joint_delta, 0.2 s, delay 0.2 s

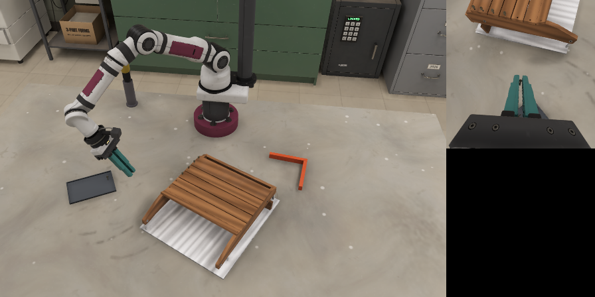R joints 43 54 75 -3 88 27, 364 -220 83, 1 50 -87, 96 -24 -13, 6. Camera 1177 185 997, -72 -10 -69, -13 99 0

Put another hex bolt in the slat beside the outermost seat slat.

R514526575666656298494
